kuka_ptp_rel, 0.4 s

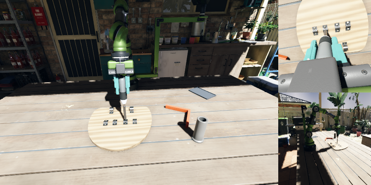R joints 3 14 2 103 -17 63 -18, 427 -10 181, 17 0 -99, 1 -100 0, 32. Camera 906 29 422, -88 5 -47, 7 100 -2

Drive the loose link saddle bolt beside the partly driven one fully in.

PTP_REL {A1 -0.26, A2 -0.90, A3 -0.12, A4 2.04, A5 0.24, A6 -1.54, A7 1.95}
GRIP(0.4)
